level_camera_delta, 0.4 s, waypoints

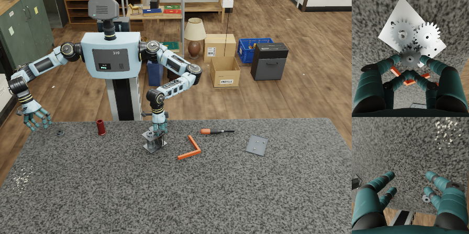R -673 940 1082, 29 93 -23, -94 32 11, 59, tips 19 -38 131, 19 38 131, -19 38 131, -19 -38 131. L -78 1024 1133, 11 99 -1, 13 -1 99, 36, tips 18 25 130, 19 -27 131, -19 -6 130, -19 4 130. Base. Camera 1146, 0 63 77, 100 0 0

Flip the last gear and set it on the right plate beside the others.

R500500500500499500500t500500500i500500500m500501500r500500500 L498504500499501507486t500476491i501539481m500533476r500466474 B500500500
